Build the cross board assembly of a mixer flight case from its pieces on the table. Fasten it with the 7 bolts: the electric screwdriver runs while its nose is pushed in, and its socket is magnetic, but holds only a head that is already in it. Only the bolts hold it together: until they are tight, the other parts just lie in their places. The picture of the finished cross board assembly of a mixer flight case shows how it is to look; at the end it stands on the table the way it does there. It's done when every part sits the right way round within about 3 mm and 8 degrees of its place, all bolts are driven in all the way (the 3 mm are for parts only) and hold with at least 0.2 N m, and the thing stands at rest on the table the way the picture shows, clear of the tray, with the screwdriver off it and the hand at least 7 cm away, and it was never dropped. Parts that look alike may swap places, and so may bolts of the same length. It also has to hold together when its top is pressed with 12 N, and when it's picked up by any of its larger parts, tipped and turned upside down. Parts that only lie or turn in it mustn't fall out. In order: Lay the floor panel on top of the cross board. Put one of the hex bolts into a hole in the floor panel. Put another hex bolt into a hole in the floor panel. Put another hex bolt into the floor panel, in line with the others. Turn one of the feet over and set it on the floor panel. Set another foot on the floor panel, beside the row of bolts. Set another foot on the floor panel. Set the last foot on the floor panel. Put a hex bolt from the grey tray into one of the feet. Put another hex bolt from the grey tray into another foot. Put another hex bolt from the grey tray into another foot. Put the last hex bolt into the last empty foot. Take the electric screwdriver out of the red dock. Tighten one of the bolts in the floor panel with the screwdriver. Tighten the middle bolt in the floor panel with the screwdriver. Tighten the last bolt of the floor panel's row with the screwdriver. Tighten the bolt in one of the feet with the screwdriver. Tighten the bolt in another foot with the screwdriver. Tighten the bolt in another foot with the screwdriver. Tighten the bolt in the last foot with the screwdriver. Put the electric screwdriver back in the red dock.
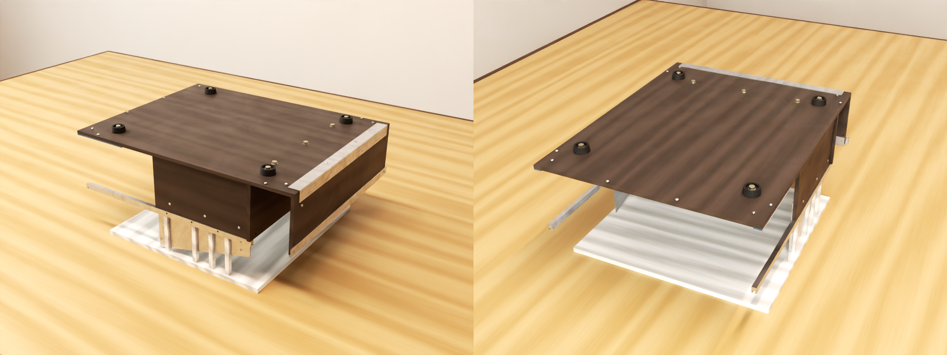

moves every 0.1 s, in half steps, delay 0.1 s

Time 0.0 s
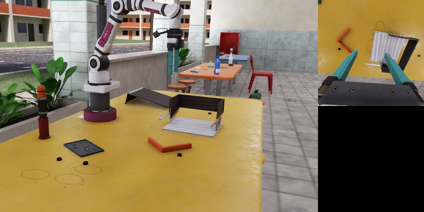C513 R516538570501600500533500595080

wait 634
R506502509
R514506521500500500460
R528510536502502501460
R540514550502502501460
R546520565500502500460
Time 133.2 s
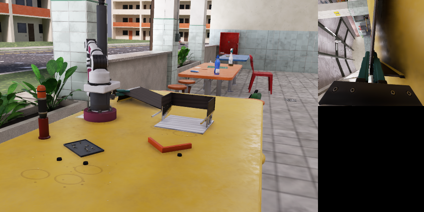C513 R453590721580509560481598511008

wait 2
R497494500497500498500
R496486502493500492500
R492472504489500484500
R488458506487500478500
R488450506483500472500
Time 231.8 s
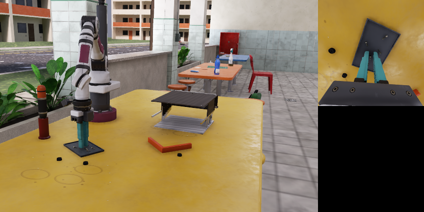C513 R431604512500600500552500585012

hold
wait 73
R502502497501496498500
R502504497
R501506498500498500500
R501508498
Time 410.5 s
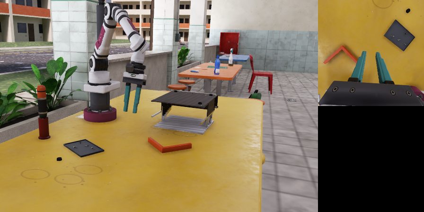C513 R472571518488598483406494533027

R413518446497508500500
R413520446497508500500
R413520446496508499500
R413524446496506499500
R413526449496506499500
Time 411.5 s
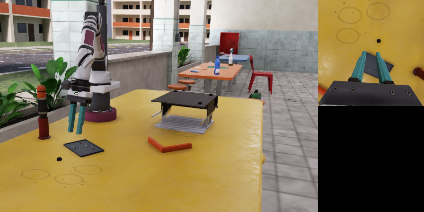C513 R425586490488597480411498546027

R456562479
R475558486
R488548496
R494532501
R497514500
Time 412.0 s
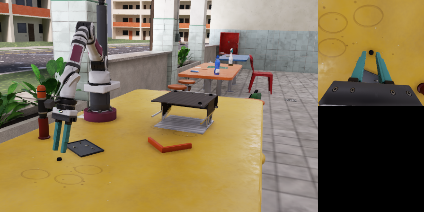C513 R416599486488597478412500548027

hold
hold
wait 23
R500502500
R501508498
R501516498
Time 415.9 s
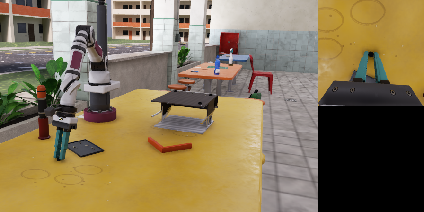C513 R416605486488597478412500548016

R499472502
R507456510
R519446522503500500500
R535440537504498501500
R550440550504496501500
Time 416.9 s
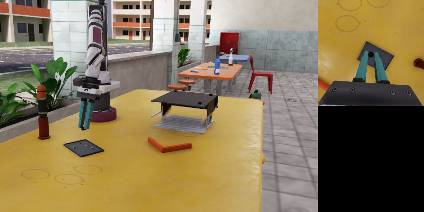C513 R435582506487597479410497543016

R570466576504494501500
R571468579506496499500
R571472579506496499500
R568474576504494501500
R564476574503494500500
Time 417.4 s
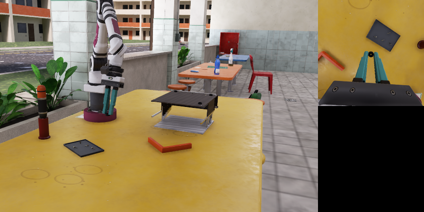C513 R454573526486597480408495539016

R563474578501494498500
R564472584501494498500
R566474585503494500500
R567478581504494498500
R568478576502494497500
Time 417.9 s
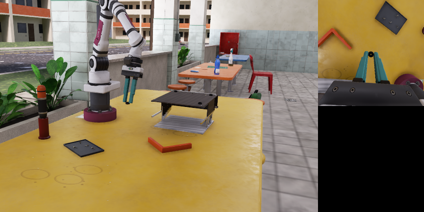C513 R471566547487597479406495534016

R566478575502494497500
R566476578501492498500
R566476578500492497500
R567480581501492496500
R565488582501494496500
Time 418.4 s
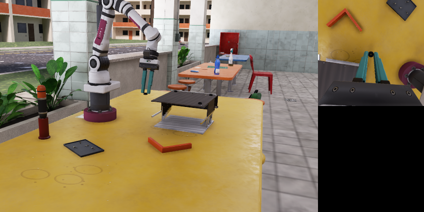C513 R490559570491597477404497527016

R563498583501494496500
R561508579501492496500
R546526562501494496500
R527542541
R513544520501498498500
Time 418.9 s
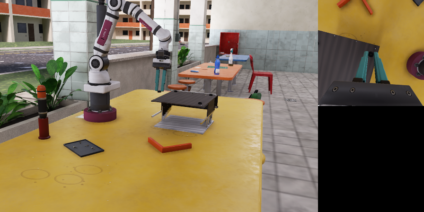C513 R502562586494597475403499523016

R502538507
R499524502
hold
hold
hold
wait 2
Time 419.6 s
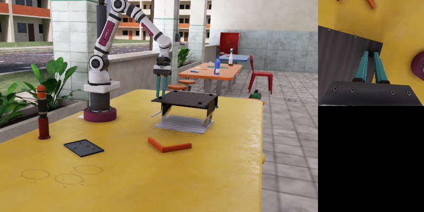C513 R503569588494597476402500522016

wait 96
R500504503
R501508506
hold
R500502503
hold
hold
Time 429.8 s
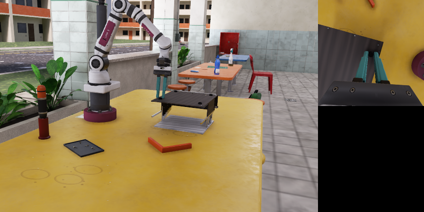C513 R503570589494597476402500522016

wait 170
R501502498
R501502498499500502500
R501500498498500503500
hold
hold
hold
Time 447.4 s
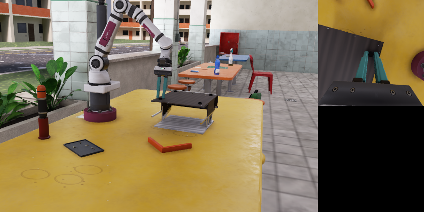C513 R503570588493596475402498522016

hold
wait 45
R500500500498500499514
R500500500500500500508
R500500500500500500500
hold
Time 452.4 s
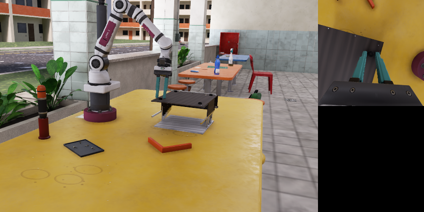C513 R503570589493596474402499522030

hold
R500492500
R499478502
R492464494501506498500
R481456478501518498488
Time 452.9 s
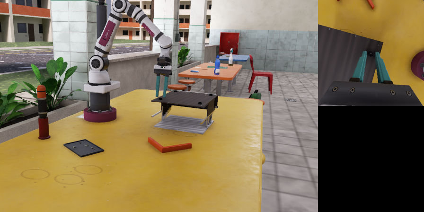C513 R503568589493596474402499522024

R472464464504528498500
R467478455504532498500
R463492449501534498500
R459502449501536498500
R456508446502538497500
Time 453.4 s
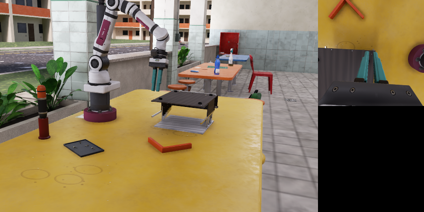C513 R496561579490597479410501544012

R452514444502538497500
R453518446500536497500
R455520451500536497500
R456520449501536498500
R454518445501538498500
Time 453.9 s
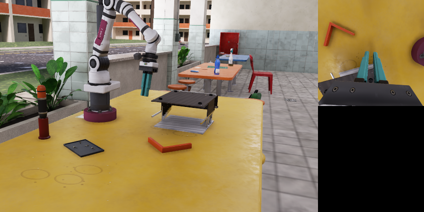C513 R483565564488598487433502574012

R454518445500536497500
R456518446498536496500
R454522448500536497500
R454524448500536497500
R456526449500536497500
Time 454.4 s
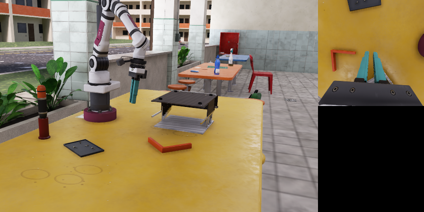C513 R472569551488599492458502591012

R456524446498538496500
R454522448499538494500
R454520448499536494500
R454522448498536496500
R453524449498536496500
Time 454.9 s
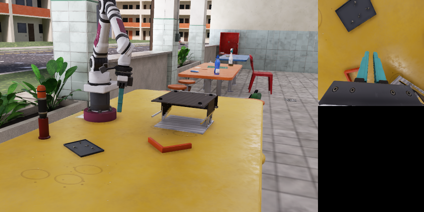C513 R460575537491600497491502600012

R455528451498536496500
R455532451498536496500
R454534452499536494500
R451534452499536494500
R452542454498536496500
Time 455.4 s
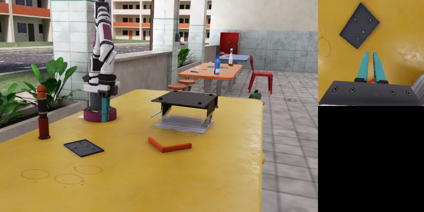C513 R448583524496600499524502597012

R459552454498536496500
R469560461498530496500
R479566474498520496500
R490560487498510499500
R498544493497504500500
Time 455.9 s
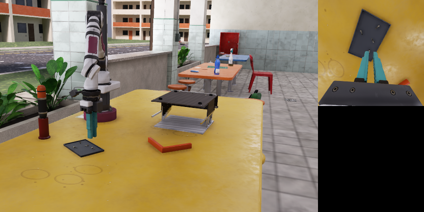C513 R439597514500600500550500587012

R500526497
R500510500
hold
hold
hold
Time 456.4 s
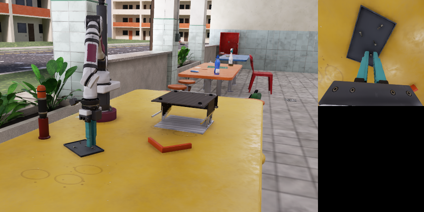C513 R438603513500600499551501586012

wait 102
R500502500500498500500
R497506500500496500500
R494510501
R496512502
R499510502
R500510500
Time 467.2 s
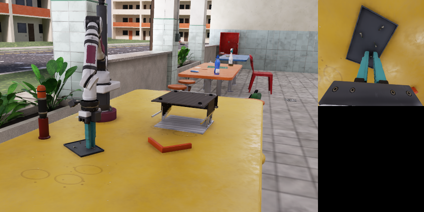C513 R438605513500600499550501587012

hold
R500504500
R500504500500500500488
hold
hold
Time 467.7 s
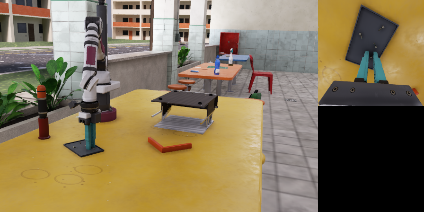C513 R438606513500600500550500587008

hold
R500498500
R500484500
R503466502
R513450510504502501500
R526442522509508502500
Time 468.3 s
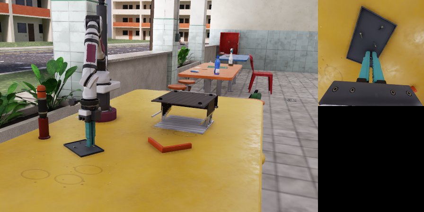C513 R438602513500600499550501587006

R542440537514514501500
R555442550517518501500
R564448558520522500500
R568456562523522500500
R573464563524522501500
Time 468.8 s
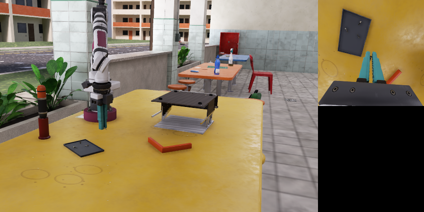C513 R449587524499600510561492579006

R574468564523522503500
R578468567523524503500
R579466568523524500500
R576468565523524500500
R574472564523524503500
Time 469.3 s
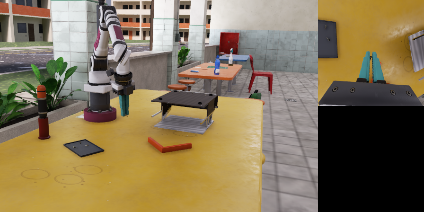C513 R469577541501596529576480562006

R574474564523524503500
R575474567523524503500
R576474568523524503500
R578474567524524501500
R580474566524522501500
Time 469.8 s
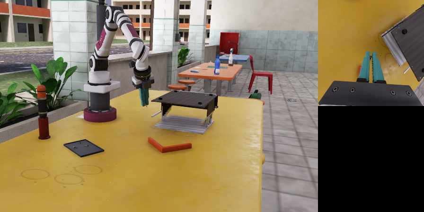C513 R489570558506589546588473540006

R579474568525522504500
R578474569525524504500
R576474568525524504500
R577476564525524504500
R578478562525522504500
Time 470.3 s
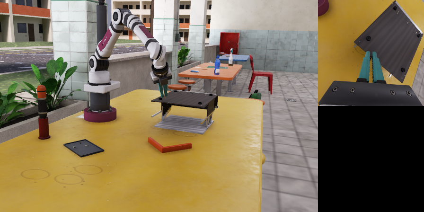C513 R511563577514576563595472513006

R580480561526522502500
R578480562528524503500
R578480562526524505500
R581482562526522505500
R582484565526522505500
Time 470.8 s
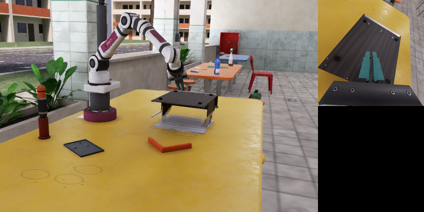C513 R530558592523563574597476491006

R580488566526522505500
R583488566528524506500
R583490566528524506500
R583492566528522506500
R582500565526522505500
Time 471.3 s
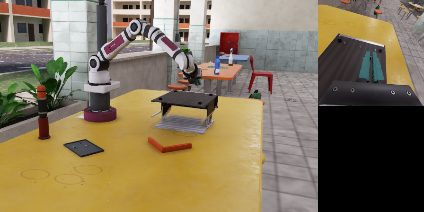C513 R551555609534546582594487468006

R575518560526520505500
R562536547522518504500
R538546526514514501500
R518546509507508500500
R509534502
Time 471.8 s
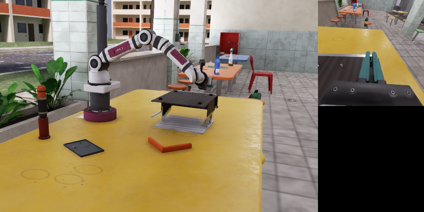C513 R568560623544531584589499453006

R503520500
hold
R500504500
hold
hold
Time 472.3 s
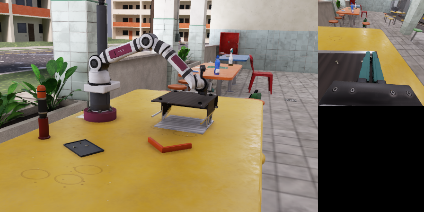C513 R569565623545531584588500452006

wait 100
R500500500502500501500
R503500500503500502500
hold
hold
R502498501
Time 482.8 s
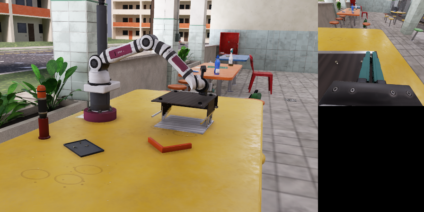C513 R570566623545530584588502452006

hold
R500500500
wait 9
R500502500
R500508500
R500508500
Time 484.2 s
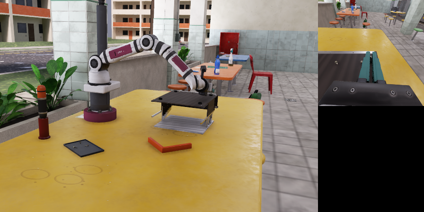C513 R570566623545530584588502452006

R500506500
hold
R500502500
R500502500
hold
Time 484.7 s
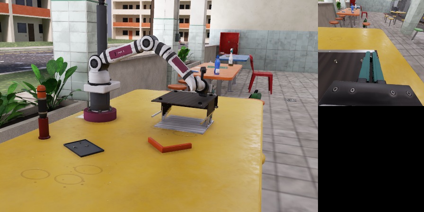C513 R570567623545530584588502452006

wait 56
R500500500500500500515
R500500500500500500506
hold
hold
R500498500
R500484500
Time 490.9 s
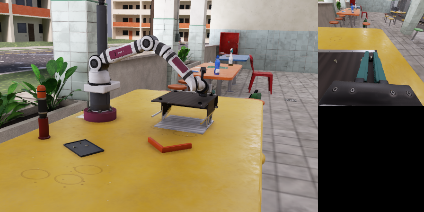C513 R570567623545530584588502452012

R498470496
R483458482496504505500
R465454463494506511500
R446464446492508517500
R431480435490510520500
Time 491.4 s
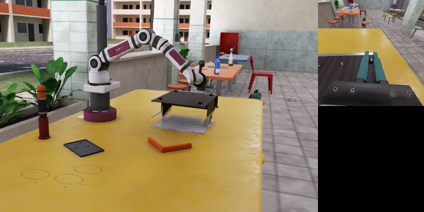C513 R565558617547535581586505449012

R422496431489512522500
R419508431487512523500
R419514431487512523500
R419518431487512520500
R419518431487512520500
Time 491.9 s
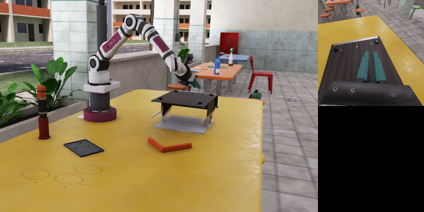C513 R546558601548550572578513439012

R419516431487512520500
R421516432487514523500
R424520435487514523500
R424522435486514522500
R424522435487514520500
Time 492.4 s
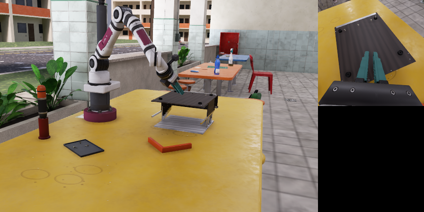C513 R525563583547566559566519427012

R421522435487514520500
R422522438486514522500
R420524439486514522500
R418526440487514523500
R416522441487516523500
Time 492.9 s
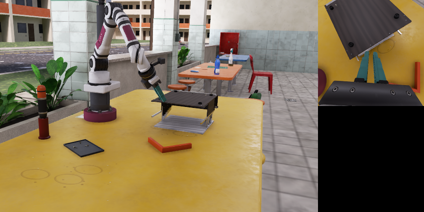C513 R504568566541579545551520417012

R416516441486516522500
R417518437486516522500
R416522436486516522500
R415524440486516522500
R414524442486516522500
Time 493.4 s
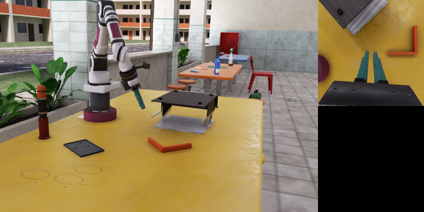C513 R482573550532590530534519408012

R415526443486516522500
R417528444486516522500
R417528444486516522500
R415530443486516522500
R417534444487516520500
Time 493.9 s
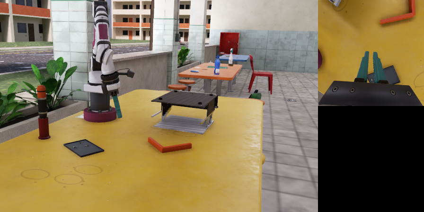C513 R460580535518597515517512402012

R417538447485516519500
R423546449485514519500
R432554454487514518500
R449562464489510514500
R465564476493506510500
